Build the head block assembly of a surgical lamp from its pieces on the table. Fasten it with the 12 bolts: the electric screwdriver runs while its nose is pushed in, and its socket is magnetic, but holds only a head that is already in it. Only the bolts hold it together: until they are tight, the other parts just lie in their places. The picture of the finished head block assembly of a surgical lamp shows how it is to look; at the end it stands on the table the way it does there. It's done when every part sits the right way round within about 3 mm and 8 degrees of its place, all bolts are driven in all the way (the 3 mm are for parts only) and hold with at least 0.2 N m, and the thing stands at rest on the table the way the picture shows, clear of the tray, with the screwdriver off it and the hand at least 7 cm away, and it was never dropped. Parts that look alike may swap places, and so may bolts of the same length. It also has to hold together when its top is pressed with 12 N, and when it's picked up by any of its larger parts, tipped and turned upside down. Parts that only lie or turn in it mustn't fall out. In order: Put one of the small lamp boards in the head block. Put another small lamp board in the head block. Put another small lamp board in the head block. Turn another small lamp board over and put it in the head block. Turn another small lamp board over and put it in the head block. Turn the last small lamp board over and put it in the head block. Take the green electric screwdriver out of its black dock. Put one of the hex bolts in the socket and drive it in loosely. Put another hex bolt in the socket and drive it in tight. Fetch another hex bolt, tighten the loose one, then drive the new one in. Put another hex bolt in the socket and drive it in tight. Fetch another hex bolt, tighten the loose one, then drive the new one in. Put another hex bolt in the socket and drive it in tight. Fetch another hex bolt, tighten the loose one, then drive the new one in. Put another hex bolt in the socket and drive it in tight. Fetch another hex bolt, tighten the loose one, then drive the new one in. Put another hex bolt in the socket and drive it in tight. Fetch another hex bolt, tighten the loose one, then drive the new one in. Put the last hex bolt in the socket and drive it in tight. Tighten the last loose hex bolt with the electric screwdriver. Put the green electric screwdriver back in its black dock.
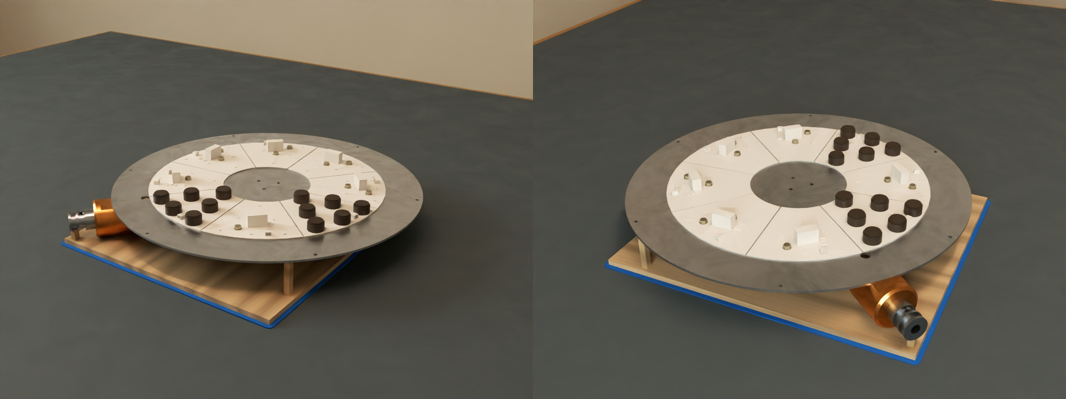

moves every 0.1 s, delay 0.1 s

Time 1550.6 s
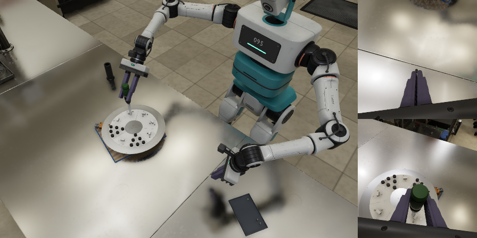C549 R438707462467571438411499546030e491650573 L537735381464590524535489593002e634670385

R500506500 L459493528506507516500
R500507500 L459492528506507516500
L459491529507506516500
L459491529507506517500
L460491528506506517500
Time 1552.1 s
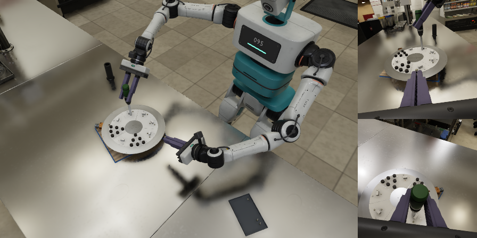C549 R438708462467571438411499546030e491651572 L488723418429538560564500577002e605689404

hold
L500501500500501500500
hold
hold
hold
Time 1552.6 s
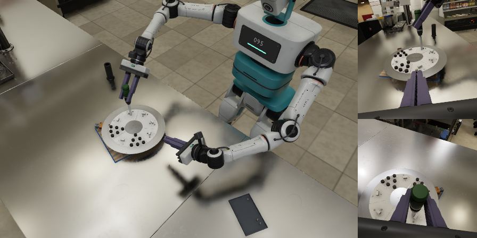C549 R438708462467571438411499546030e491651573 L488724418430538560565500576002e605689404

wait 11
R500499500
R500491500
R502479498
R506464494
R516467485
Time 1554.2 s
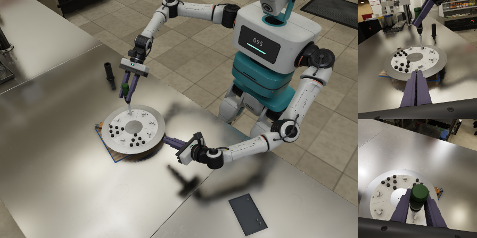C549 R438704461467571437411499546030e491650573 L487724418430538560565500576002e605689404

R525477474
R529484468e496489479
R532486466
R533486466
R533486467
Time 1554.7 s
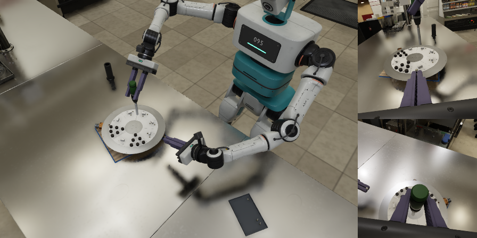C549 R451691447467571438411499546030e489644564 L487724418430538560565500576002e605689404

R533485466e500489470
R533485465
R532485465
R532486466
R532487468
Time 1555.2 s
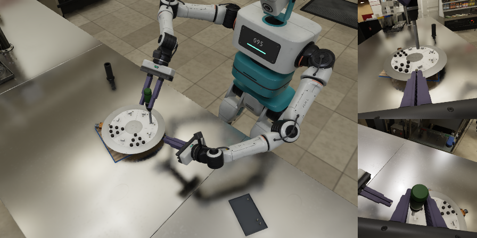C549 R469683428467571438411499546030e489639545 L487724418430538560565500576002e605689404

R531489469499499500500e508489468
R524495476
R516502484
R508510492
R503513497
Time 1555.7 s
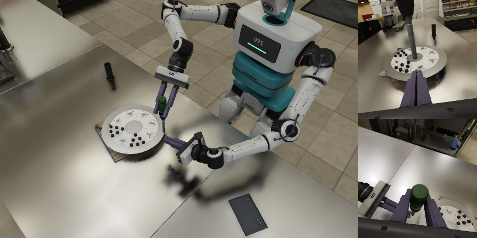C549 R484680413467571437411499546030e492635530 L488724418430538560565500576002e605689404

R501509500
hold
hold
hold
hold
